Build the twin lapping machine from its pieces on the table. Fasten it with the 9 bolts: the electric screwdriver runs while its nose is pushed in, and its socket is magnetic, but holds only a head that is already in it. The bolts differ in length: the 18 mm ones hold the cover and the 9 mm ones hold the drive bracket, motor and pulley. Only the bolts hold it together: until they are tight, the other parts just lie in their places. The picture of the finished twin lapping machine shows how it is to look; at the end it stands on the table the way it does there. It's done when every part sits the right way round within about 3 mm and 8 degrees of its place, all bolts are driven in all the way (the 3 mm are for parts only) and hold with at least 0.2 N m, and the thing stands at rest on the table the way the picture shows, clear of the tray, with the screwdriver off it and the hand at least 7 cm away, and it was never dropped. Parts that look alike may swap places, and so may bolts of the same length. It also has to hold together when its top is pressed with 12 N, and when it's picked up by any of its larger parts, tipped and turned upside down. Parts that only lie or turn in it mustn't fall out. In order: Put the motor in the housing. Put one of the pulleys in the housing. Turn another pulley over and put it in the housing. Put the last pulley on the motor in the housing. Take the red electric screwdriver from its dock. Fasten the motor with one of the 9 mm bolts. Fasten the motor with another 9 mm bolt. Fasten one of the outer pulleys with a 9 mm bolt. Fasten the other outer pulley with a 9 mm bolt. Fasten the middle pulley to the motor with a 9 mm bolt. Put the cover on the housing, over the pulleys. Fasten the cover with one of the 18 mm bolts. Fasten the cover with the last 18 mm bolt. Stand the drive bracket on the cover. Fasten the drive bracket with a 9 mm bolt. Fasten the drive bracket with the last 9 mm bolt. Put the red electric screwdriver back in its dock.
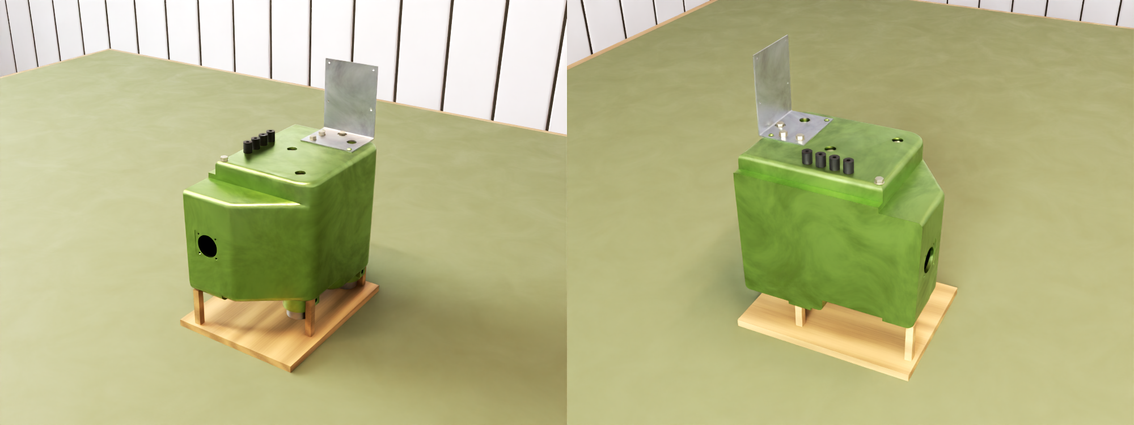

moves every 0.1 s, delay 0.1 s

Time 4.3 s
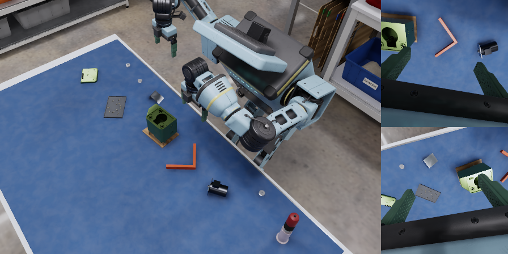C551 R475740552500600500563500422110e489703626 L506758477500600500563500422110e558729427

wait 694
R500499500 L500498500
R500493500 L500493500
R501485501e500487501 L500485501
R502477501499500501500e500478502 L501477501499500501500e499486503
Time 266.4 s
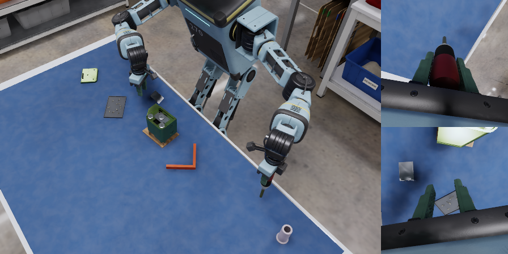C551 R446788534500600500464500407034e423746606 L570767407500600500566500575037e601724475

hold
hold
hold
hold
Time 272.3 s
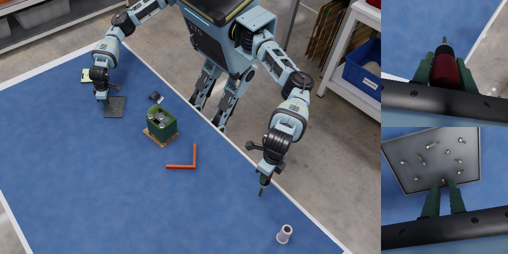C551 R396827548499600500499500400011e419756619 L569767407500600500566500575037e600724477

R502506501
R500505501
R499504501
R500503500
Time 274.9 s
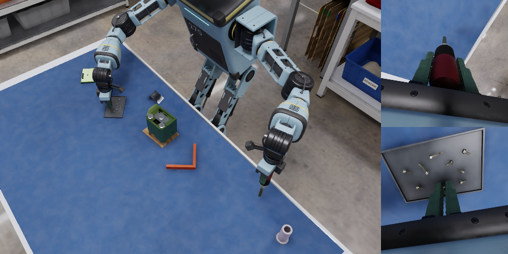C551 R399829548499600500501500400006e419757620 L569767407500600500566500575037e600724477

R500505499
R500504500500500500515
hold
R500500500500500500504
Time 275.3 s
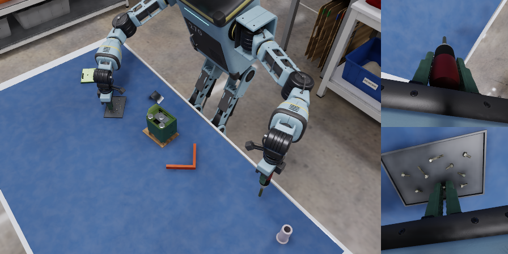C551 R400831548499600501501501400014e420758620 L569767407500600500566500575037e600724477

R500500500
hold
R500497500
R499492500
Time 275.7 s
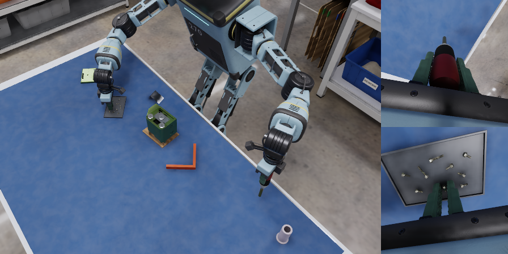C551 R400831548499600501501501400011e420758620 L569767407500600500566500575037e600724477

R496491500
R492492500
R493495500500500500505
hold
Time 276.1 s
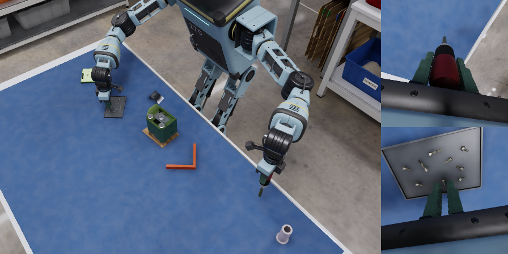C551 R398828547499600500501500400011e419756620 L569767407500600500566500575037e600724477

hold
R500500500500500500497
hold
hold
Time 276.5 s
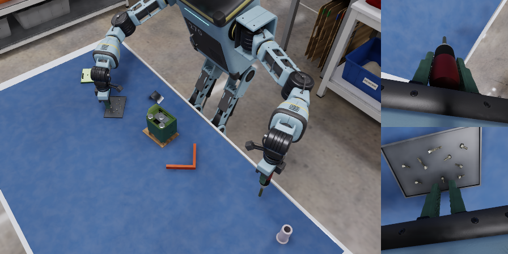C551 R397827547499600500501500400013e419756619 L569767407500600500566500575037e600724477

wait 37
R500502501
R499503501500501500503
R499504501
R499504501500501500496
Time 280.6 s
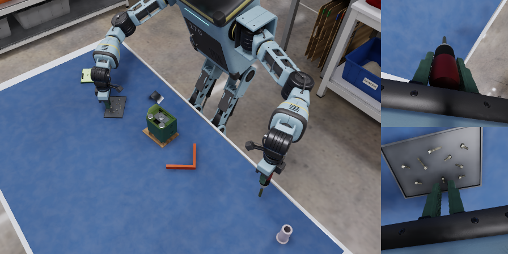C551 R397828548499600501501501400015e419756619 L569767407500600500566500575037e600724477

R499505501
R499506501
R500506501
R500505501
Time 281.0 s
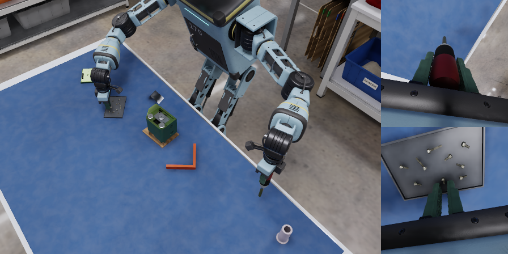C551 R397830548499600501500501400011e419757619 L569767407500600500566500575037e600724477

R500504500
R500500500
hold
hold
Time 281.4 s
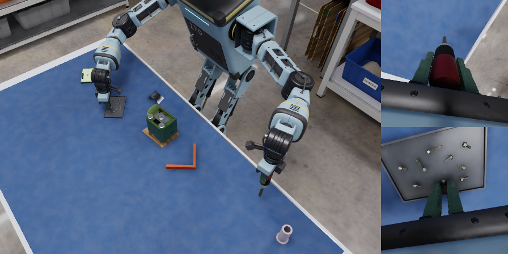C551 R397831548499600500500500400011e420757619 L569767407500600500566500575037e600724477

hold
hold
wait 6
R500500500500500500489
hold
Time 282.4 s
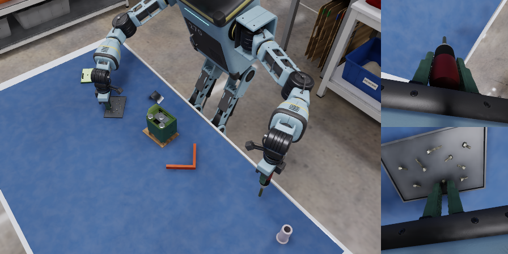C551 R397831548499600501500501400011e420757619 L569767407500600500566500575037e600724477

hold
hold
hold
hold
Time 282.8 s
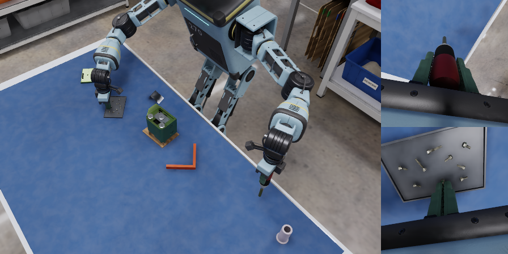C551 R397831548499600501500501400001e420757619 L569767407500600500566500575037e600724477

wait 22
R500498500 L497498503500499500500
R500494500 L493497507500497500500
R501489500499501498500 L485496515500495500500
R504484498498503496500 L476495523500492500500
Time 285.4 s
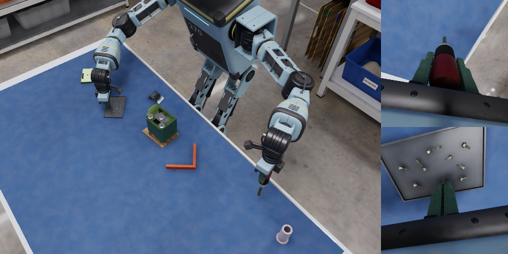C551 R397830548499600501500501400001e419757619 L568767408500600500564500577037e601724477

R509483496496505493500 L470493529500489500500
R514484495495506489500 L466492533500487500500
R517486494494507487500 L463492535500487500500
R519486492493508486500 L462492536501487500500
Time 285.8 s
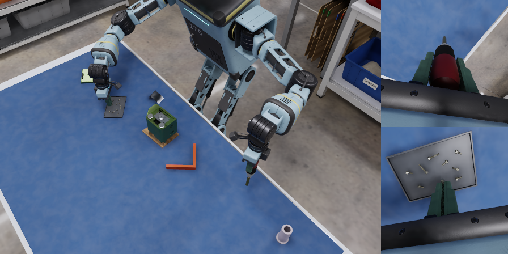C551 R400823547509599495493496400001e418755622 L556765420500600499552500585037e604724478

R519486493493508485500 L462493536501487501500
R519486493493508485500 L463493537500487501500
R520486493493508485500 L464493537500487500500
R519486493493508485500 L464493537500487500500
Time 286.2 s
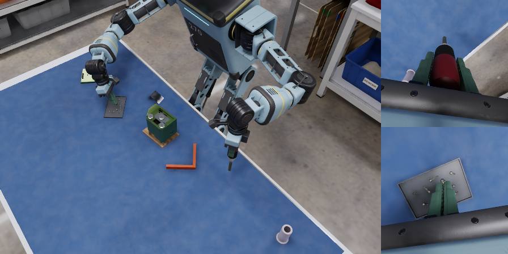C551 R409817543529594483480489403001e417757625 L539763435500600499534501594037e602724478

R518487493493509485500 L463492536501486500500e482497493
R518487492493509486500 L464491535501486500500
R519486492493508486500 L464491534500487500500
R518485492493508485500 L464493535500487500500
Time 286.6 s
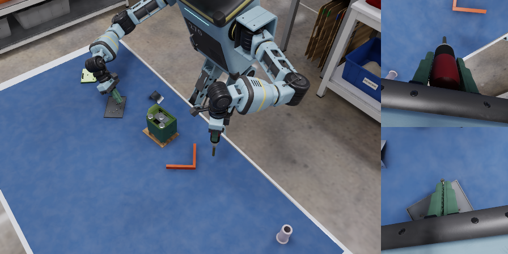C551 R417812540545584470465486408001e417761630 L524759450500600500515500599037e595723475

R518486492493508485500 L463494536500487500500
R519485492493508485500 L463494537500487500500
R518484492493509485500 L463494535500487500500
R517484491493509486500 L464494533500486501500
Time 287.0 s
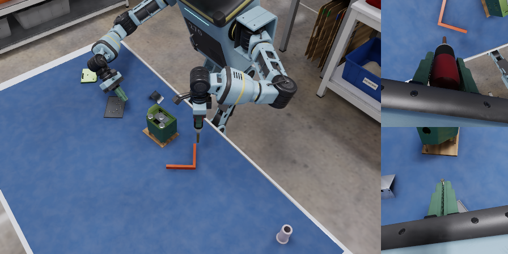C551 R425805537558569456451486414001e419766634 L508757466500600500496500600037e582724471

R517484491493508486500 L464494533500486501500e464493498
R517484492492508485500 L464493535500487500500e464485500
R517485493492508485500 L464492535500487500500
R517485493493509486500 L464492534500487500500e462484505
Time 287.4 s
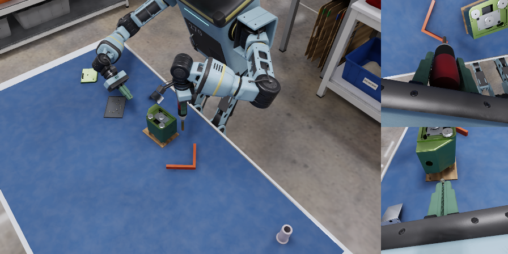C551 R432799533564550442437490423001e422772638 L492755480500600500476500597037e566721470

R516485493494508486500 L465494534501487500500e462482507
R514485494494507487500 L466492535500487501500
R511491496495506490500 L466493536500487500500
R506492497496504493500 L465491537500487500500
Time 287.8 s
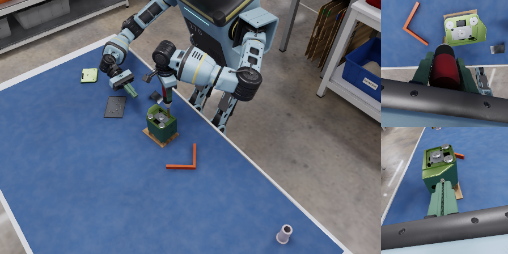C551 R439793531565531431427498431001e426778642 L477753495500600500457500590037e549715473

R503497498498502496500 L465492537500487500500
R502499499 L464493535500487500500
L464493534500487501500
L464493535500487501500e462489526
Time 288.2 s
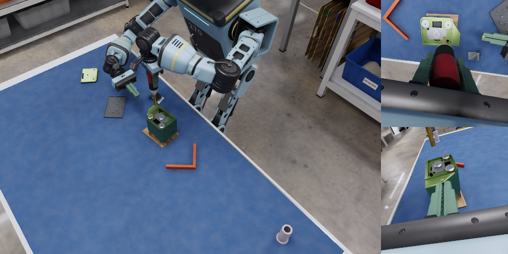C551 R441791529564524427425500434001e428780643 L461749510501600500440500580037e530711480

L466493534500487500500
L468492532500488500500
L476494525500491500500
L484495517500494501500
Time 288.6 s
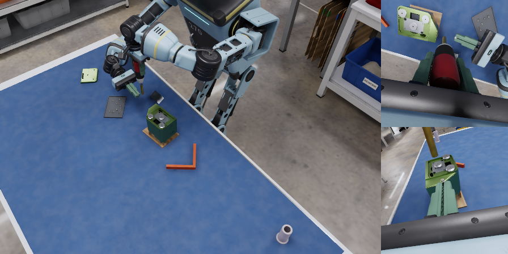C551 R441791530564524427425500434001e428780643 L446747524501600500426500567037e514708492

R500499500 L492498508500497501500
L497499502
hold
hold
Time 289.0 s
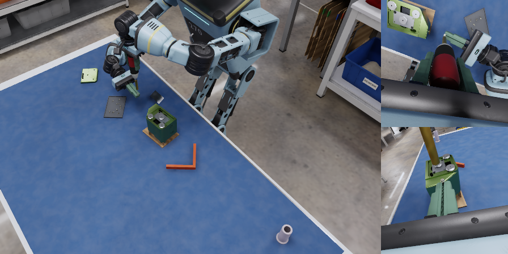C551 R441791530564524427425500434001e428780643 L442746529500600500422500563037e510707496

hold
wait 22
L500501501
L499508501
L499513501
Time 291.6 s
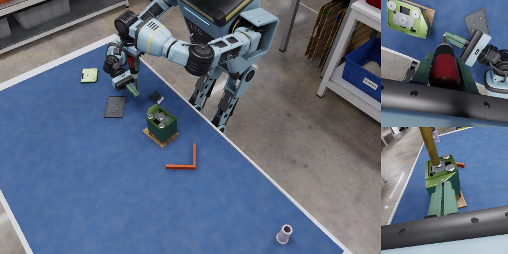C551 R441791530564524427425500434001e428780643 L442747529500600500423500563037e510707496

L499512500
L499508499
R500499500 L500505500
hold
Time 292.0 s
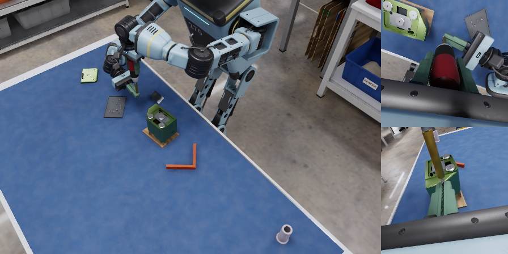C551 R441791530564524427425500434001e428780643 L441752529500600500423500563037e510710496

L500500500
L500500500
hold
hold
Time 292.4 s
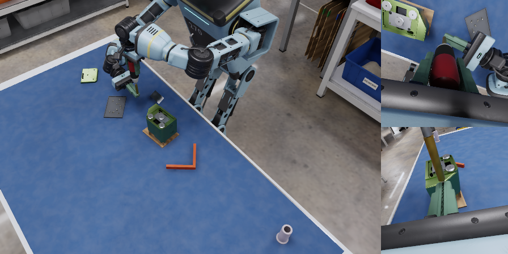C551 R441790530564524427425500434001e428780643 L441753529500600500423500563037e510710496

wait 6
L500499500500503500500
L500500499500510500500
L501501499500516500500
L501502499500518500500
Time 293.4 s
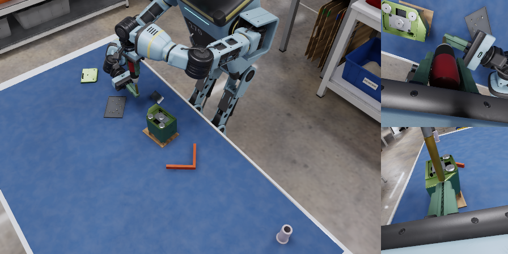C551 R441790530564524427425500434001e428780643 L441753529500600500427500568037e510710496

L501502500500518500500
L500502501499518500500
L500502501499519500500
L499502501500519500500
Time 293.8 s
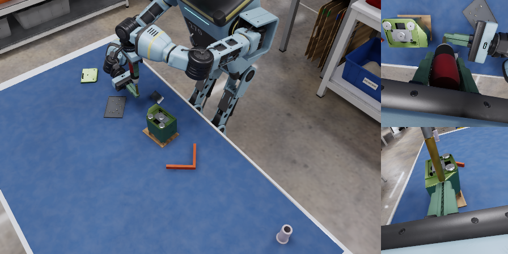C551 R441791530564525427425500434001e428780643 L441754529500600500448500585037e510711495

L499501499500519500500
L499501499500518500500
L500500498500518500500
L502500499500519500500
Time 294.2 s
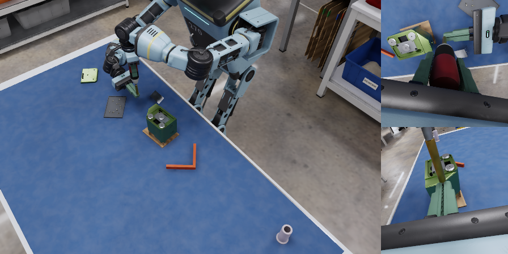C551 R441791530564525427424500434001e428780643 L441754529500600500474500596037e509712496

L502500500499519501500
L500501501499518500500
L499500501499518500500
L499500501500518500500
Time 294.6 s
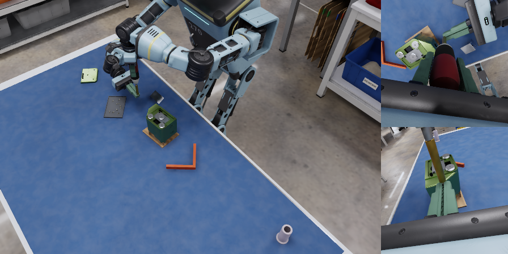C551 R441791529564525427425500434001e428780643 L441754529500600500501500600037e510712495

L500500500500509500500
L500500500500487500500
L500500500500468500500
L500500500500460500500
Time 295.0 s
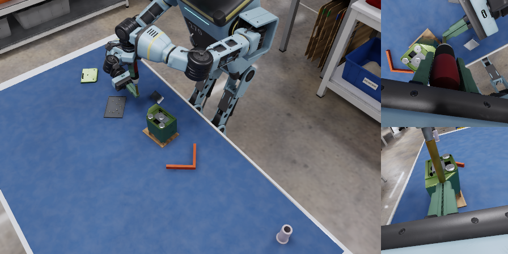C551 R441791530564525427425500434001e428780643 L441754529500600500508500600037e509713495

L500500500500459500500
L500500500500459500500
L501500500500460500500
L501501500499462500500
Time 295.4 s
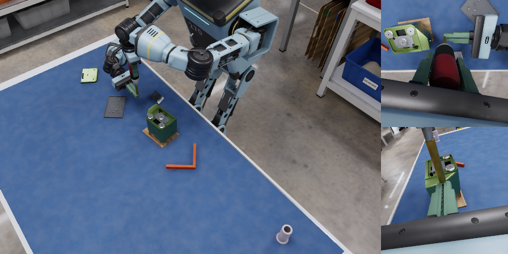C551 R441791530564525427425500434001e428780643 L441754529500600500451500587037e509712495

L500501500500475500500
L500500500500490500500
hold
hold
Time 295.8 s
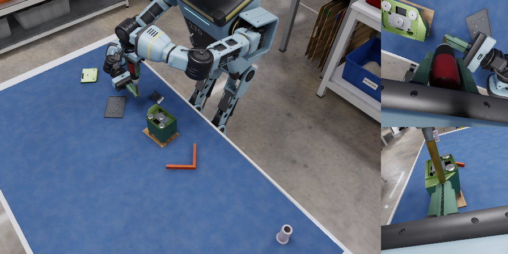C551 R441791530564525427425500434001e428780643 L441754529500600500422500563037e510711495

Le499508499
hold
L500501500
hold
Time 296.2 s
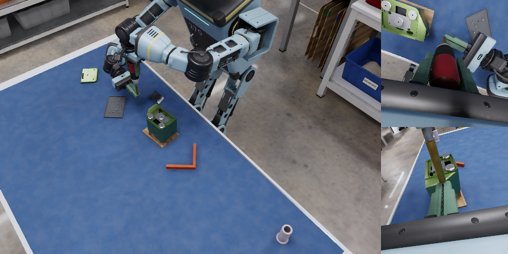C551 R441791530564525427425500434001e428780644 L441754529500600500422500563037e509714495

R500499500499500499500
R500500500499500500514
R500500500500500500512
hold
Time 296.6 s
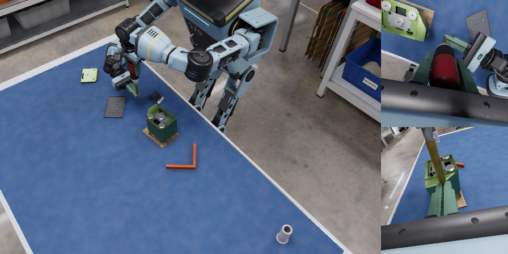C551 R441791529564524427425500434006e428780643 L441754529500600500422500563037e509713495

hold
hold
hold
hold
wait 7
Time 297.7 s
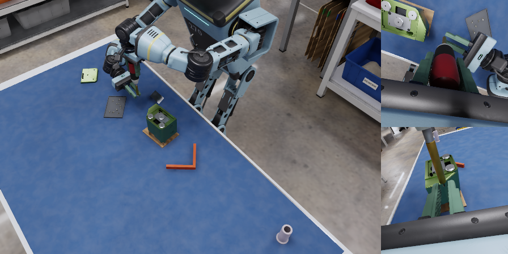C551 R441791529564524427425500434013e428780643 L441754529500600500422500563037e509714495

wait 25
R499499502 L500498500
R496498506 L500497500
R492497511 L501495501
R488496516 L501494501
R485498517502501502500 L504495498500503500500
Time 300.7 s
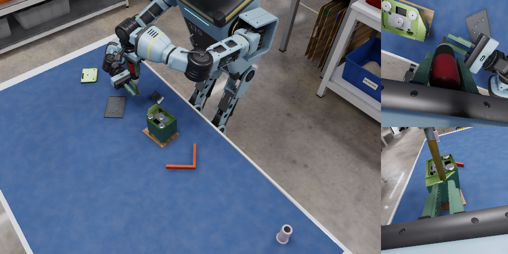C551 R439790532564524427424500434013e427780645 L441754529500600500422500563037e509713495

R483502514506501504500 L508497495500506500500
R485508510510502506500 L514501490500509500500
R487515506513502508500 L520505486500512500500
R488519504514503509500 L525507483500515499500
